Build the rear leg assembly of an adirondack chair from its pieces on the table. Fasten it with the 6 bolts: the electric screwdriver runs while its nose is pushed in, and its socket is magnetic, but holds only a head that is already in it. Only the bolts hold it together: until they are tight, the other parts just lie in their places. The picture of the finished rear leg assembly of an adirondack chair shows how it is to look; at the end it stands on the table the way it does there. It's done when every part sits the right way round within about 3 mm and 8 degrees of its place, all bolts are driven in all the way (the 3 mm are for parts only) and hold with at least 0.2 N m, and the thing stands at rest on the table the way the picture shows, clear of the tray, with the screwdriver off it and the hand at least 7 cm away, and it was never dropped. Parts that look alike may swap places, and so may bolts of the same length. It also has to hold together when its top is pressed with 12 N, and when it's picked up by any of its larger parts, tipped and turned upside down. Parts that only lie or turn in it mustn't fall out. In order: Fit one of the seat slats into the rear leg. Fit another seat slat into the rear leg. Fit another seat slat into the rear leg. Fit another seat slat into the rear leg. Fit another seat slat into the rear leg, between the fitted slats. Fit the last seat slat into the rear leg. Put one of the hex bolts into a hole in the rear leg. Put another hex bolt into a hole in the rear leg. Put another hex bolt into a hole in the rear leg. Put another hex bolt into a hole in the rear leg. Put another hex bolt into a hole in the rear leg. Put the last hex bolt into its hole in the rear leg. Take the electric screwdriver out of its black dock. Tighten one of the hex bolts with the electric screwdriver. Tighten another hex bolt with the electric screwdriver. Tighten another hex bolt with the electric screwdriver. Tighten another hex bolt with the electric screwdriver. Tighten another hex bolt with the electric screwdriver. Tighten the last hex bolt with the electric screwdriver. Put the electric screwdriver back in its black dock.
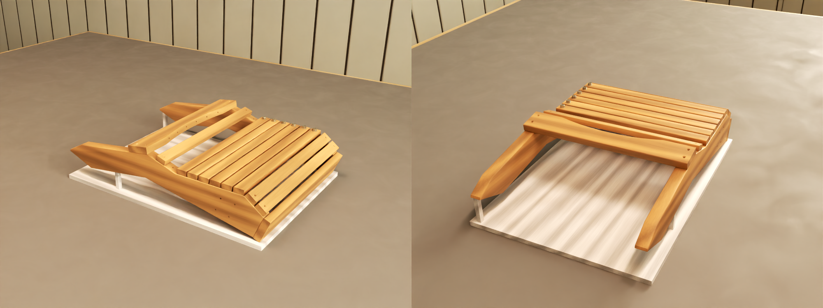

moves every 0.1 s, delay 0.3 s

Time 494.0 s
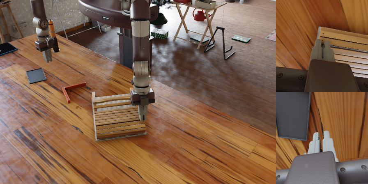C536 R369687590499600500568501573009e378561598 L506689466504599485402501480006e501571508

hold
hold
hold
hold
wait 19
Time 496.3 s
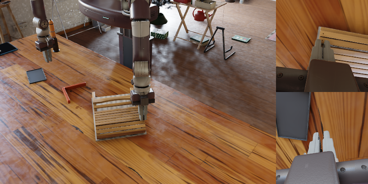C536 R369687590499600500568501573009e378561598 L506689466504599485402501480006e501571508

hold
hold
hold
hold
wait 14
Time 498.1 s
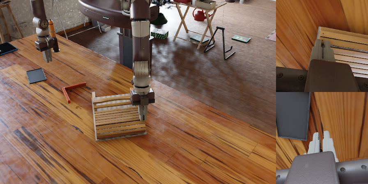C536 R369687590499600500568501573009e378561598 L506689466504599485402501480006e501571508

hold
hold
hold
hold
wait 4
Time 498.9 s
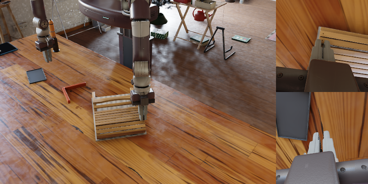C536 R369687590499600500568501573009e378561598 L506689466504599485402501480006e501571508

hold
hold
hold
hold
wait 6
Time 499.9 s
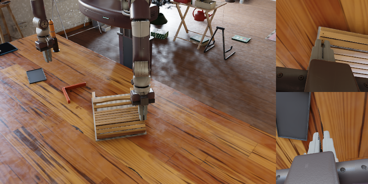C536 R369687590499600500568501573009e378561598 L506689466504599485402501480006e501571508

hold
hold
hold
hold
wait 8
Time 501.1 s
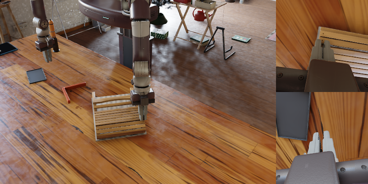C536 R369687590499600500568501573009e378561598 L506689466504599485402501480006e501571508

hold
hold
hold
hold
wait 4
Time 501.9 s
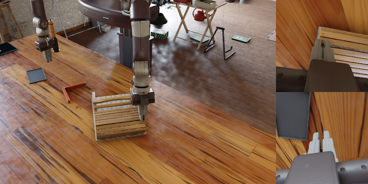C536 R369687590499600500568501573009e378561598 L506689466504599485402501480006e501571508

hold
hold
hold
hold
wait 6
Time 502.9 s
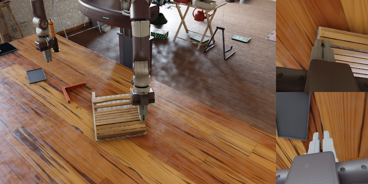C536 R369687590499600500568501573009e378561598 L506689466504599485402501480006e501571508

hold
hold
hold
hold
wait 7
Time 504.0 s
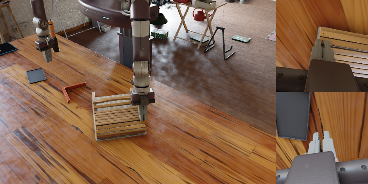C536 R369687590499600500568501573009e378561598 L506689466504599485402501480006e501571508

hold
hold
hold
hold
hold
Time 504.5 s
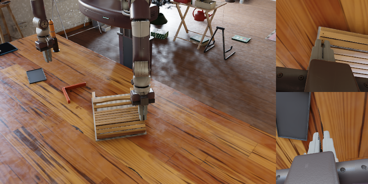C536 R369687590499600500568501573009e378561598 L506689466504599485402501480006e501571508

hold
hold
hold
hold
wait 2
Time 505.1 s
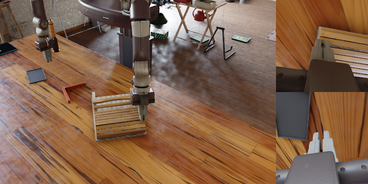C536 R369687590499600500568501573009e378561598 L506689466504599485402501480006e501571508

hold
hold
hold
hold
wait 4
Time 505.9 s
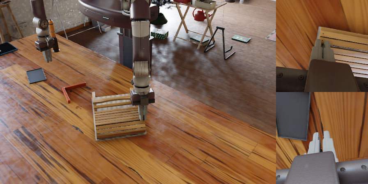C536 R369687590499600500568501573009e378561598 L506689466504599485402501480006e501571508

hold
hold
hold
hold
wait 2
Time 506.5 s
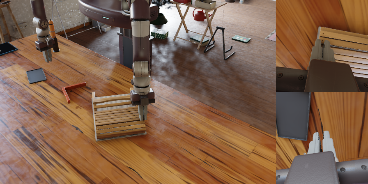C536 R369687590499600500568501573009e378561598 L506689466504599485402501480006e501571508

hold
hold
hold
hold
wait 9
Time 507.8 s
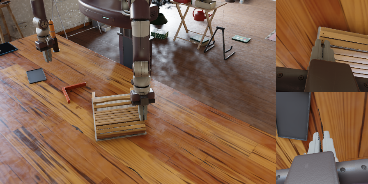C536 R369687590499600500568501573009e378561598 L506689466504599485402501480006e501571508

hold
hold
hold
hold
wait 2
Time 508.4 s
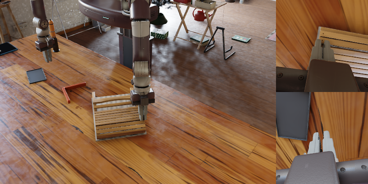C536 R369687590499600500568501573009e378561598 L506689466504599485402501480006e501571508

hold
hold
hold
hold
hold
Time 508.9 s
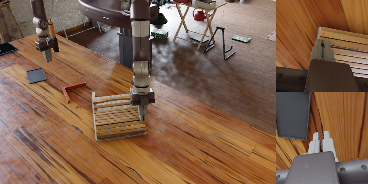C536 R369687590499600500568501573009e378561598 L506689466504599485402501480006e501571508

hold
hold
hold
hold
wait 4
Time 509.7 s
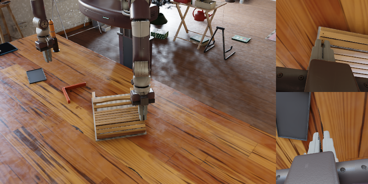C536 R369687590499600500568501573009e378561598 L506689466504599485402501480006e501571508

hold
hold
hold
hold
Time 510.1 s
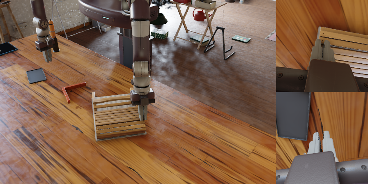C536 R369687590499600500568501573009e378561598 L506689466504599485402501480006e501571508

hold
hold
hold
hold
hold
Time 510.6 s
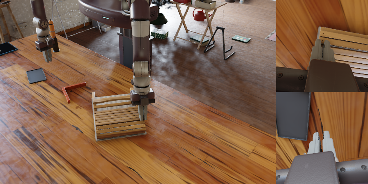C536 R369687590499600500568501573009e378561598 L506689466504599485402501480006e501571508

hold
hold
hold
hold
hold
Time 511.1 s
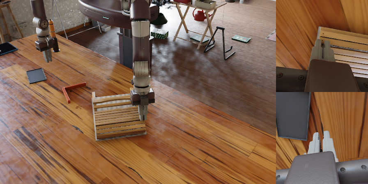C536 R369687590499600500568501573009e378561598 L506689466504599485402501480006e501571508

hold
hold
hold
hold
hold
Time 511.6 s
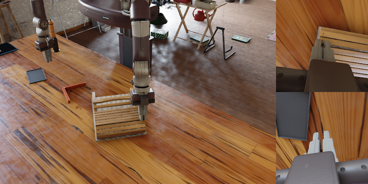C536 R369687590499600500568501573009e378561598 L506689466504599485402501480006e501571508

hold
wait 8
L501499501499500500514
L501499501499500500507
hold
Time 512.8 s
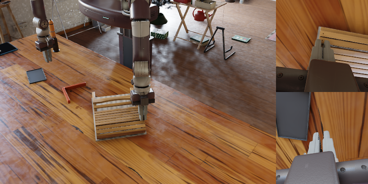C536 R369687590499600500568501573009e378561598 L506689466504599485402501480006e501571508

hold
hold
R501493503 L497493503500501499500
R502483506499498500503 L494486506501503499503
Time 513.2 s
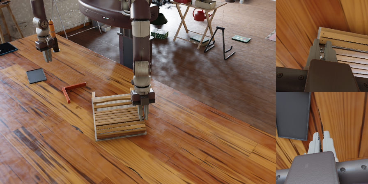C536 R369687590499600500568501573009e378561598 L506689466504599485402501480013e502571508

R507472510497495501503e499471504 L485481512501508499500
R513463515496491502494 L473481520501514499506
R517457518495489503500 L464481526502519498500
R518455520495488503490 L460482530503521497503
